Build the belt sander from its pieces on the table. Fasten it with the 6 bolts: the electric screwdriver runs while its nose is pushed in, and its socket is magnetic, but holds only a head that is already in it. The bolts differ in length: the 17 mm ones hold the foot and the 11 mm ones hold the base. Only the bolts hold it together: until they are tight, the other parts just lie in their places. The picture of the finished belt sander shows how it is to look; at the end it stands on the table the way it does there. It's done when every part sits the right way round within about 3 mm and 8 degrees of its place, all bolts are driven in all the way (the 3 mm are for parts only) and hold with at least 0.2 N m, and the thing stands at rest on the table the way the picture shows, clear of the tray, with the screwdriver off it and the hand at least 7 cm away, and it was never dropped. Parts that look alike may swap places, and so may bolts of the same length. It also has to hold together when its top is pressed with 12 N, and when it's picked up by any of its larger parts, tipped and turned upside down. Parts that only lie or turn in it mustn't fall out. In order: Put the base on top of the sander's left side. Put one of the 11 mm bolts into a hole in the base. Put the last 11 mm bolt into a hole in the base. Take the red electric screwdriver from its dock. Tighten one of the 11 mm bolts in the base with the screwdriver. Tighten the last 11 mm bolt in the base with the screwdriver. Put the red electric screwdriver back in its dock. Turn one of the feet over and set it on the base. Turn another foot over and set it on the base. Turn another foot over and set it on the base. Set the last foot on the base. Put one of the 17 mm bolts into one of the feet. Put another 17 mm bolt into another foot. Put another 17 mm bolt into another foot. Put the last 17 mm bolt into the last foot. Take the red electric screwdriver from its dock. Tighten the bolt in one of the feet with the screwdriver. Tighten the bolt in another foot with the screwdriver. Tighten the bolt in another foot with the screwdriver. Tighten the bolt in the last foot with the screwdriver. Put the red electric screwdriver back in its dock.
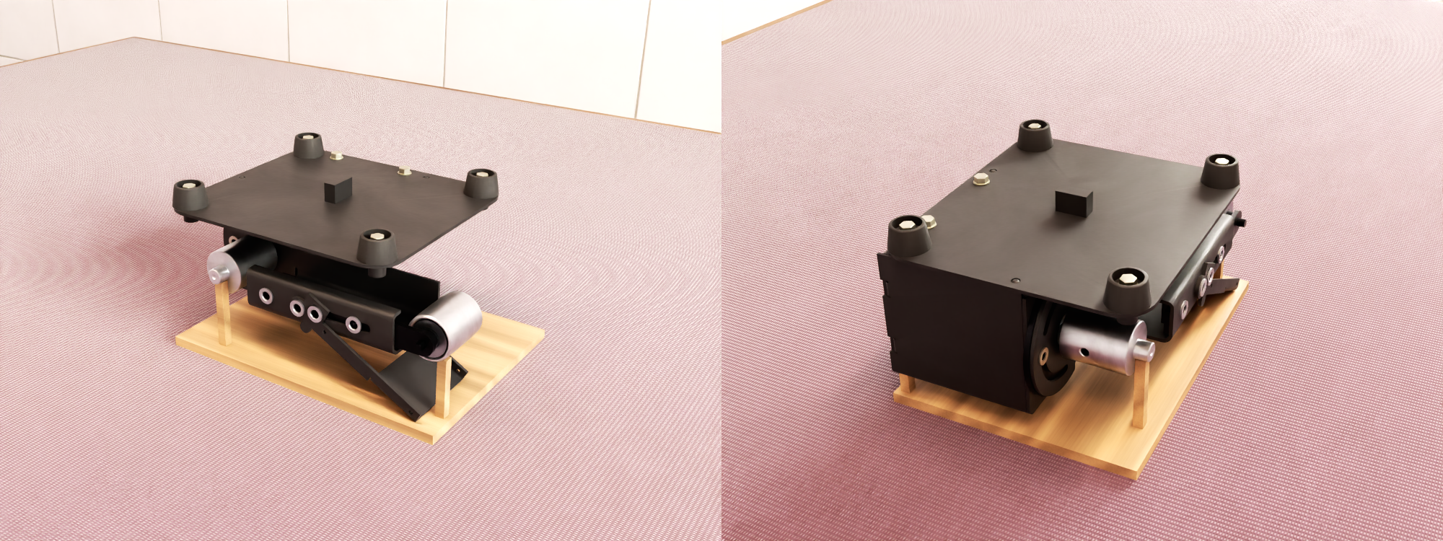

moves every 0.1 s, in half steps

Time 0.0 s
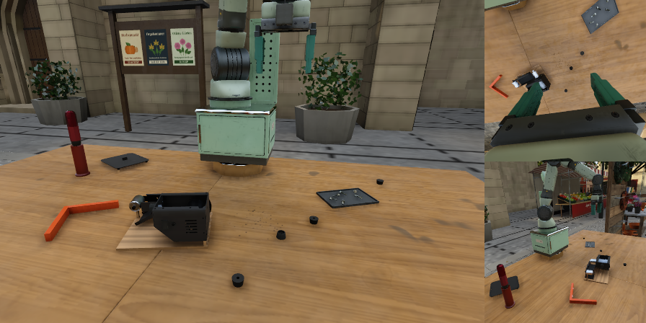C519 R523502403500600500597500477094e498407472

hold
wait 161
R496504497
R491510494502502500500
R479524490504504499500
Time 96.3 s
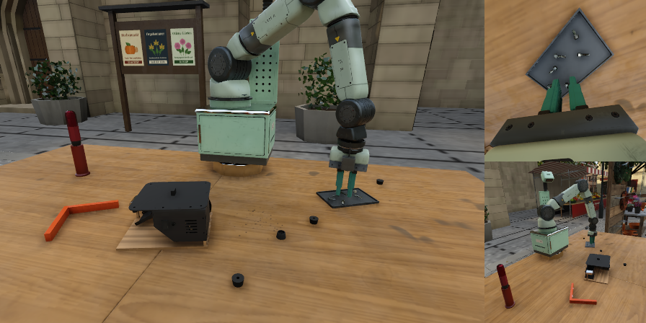C519 R573584421501600503592500461019e550451442

R502510500
R502510500500498500500
R500510500
R500508500
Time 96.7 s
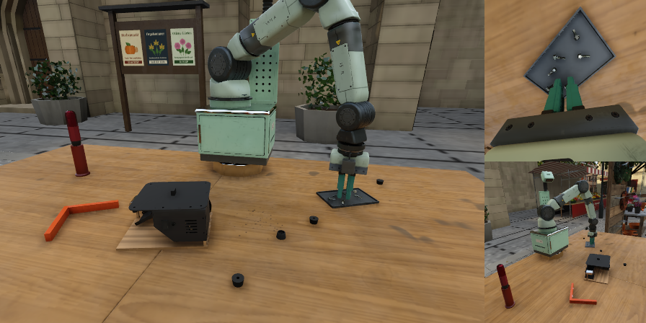C519 R574586421501600503592500462012e551452442

R500508500
R500510500
R500510500
R500508500
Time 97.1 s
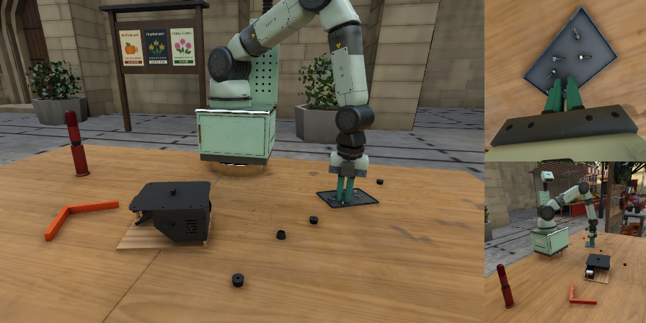C519 R574588421501600503592500462012e551454441

R500506500
R500504500
hold
R500502500
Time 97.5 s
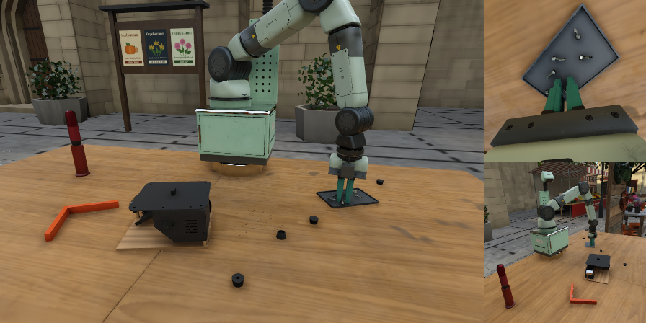C519 R574589421501600503592500462012e552455441

R500504500
R500504500
R500500500
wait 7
R500500500500500500488
hold
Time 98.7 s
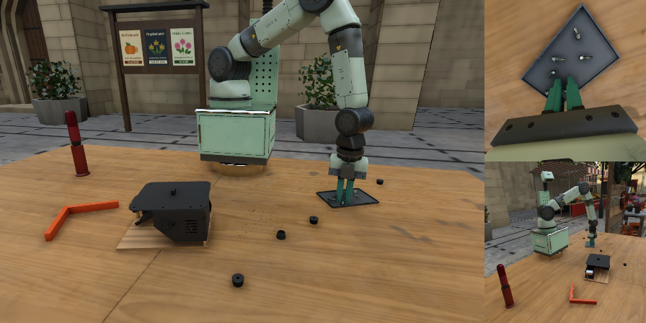C519 R574590421501600503592500462012e552455440

hold
hold
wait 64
R500496500
R498490500
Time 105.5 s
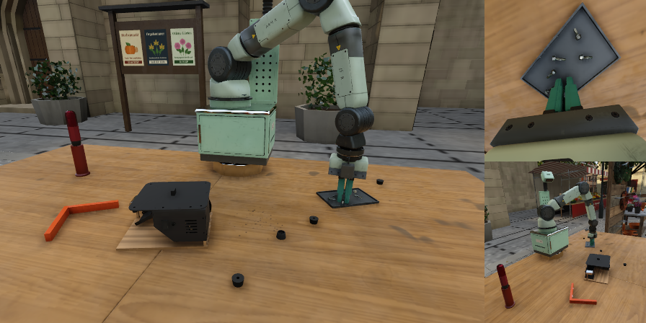C519 R574589421501600503592500462008e552455441

R489478494504504499500
R474466487509508496500
R453456477516514493500
R436452470520518489500
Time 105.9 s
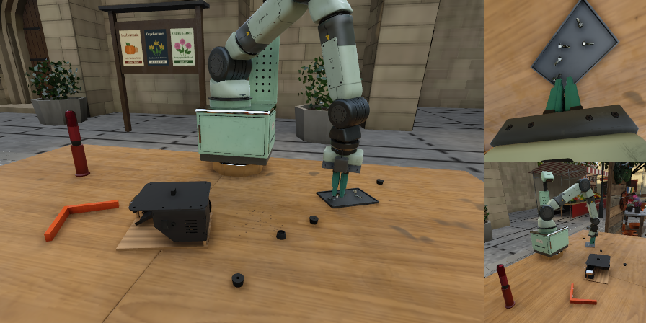C519 R567582418505599510589500455008e543449436

R425452464525522488500
R419454463527524487500
R417454462525526484500
R417456462526526482500
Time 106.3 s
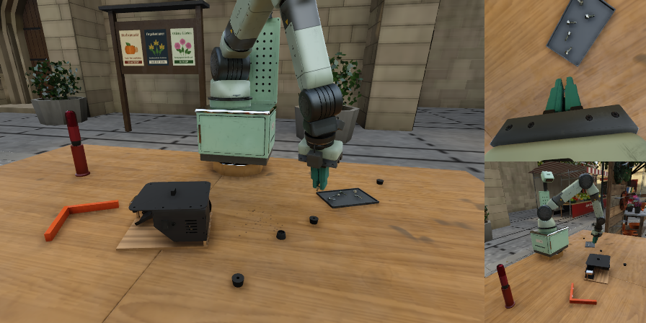C519 R551572411518595525580500441008e518444424

R419458465524524482500
R417462464524524480500
R415464464524524480500
R417468464522524480500
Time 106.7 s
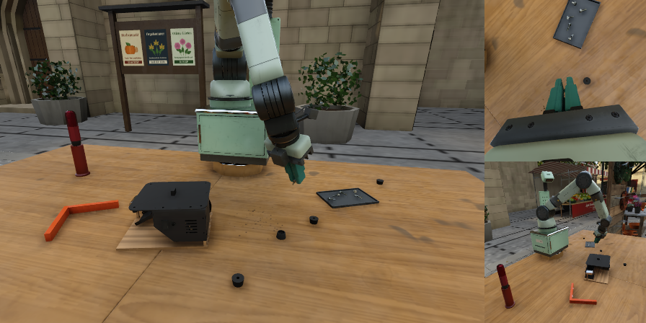C519 R534564403536586536569501428008e495444419

R419470463520526477500
R421474463520526477500
R419476463520526477500
R419480463518524477500
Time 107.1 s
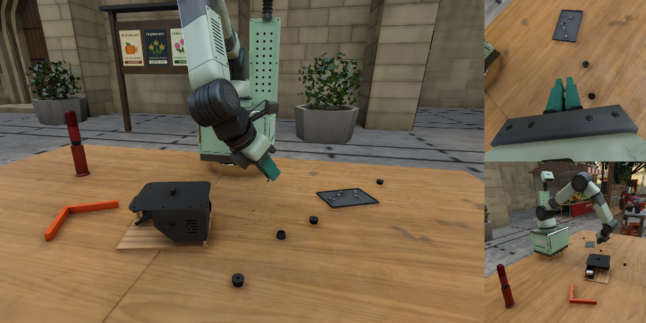C519 R517559395556573539555502416008e475448418

R417482462517524475500
R417484464515524474500
R413488464513526474500
R409492463513526474500
